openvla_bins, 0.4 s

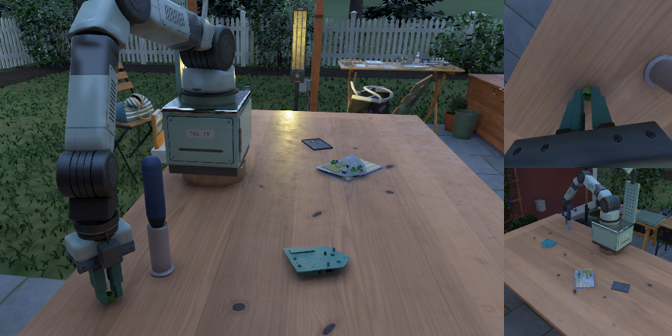R -250 215 689, 0 92 38, 73 -26 63, 16. Camera 1241, 0 -93 -38

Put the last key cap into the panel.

131 108 118 128 126 127 20
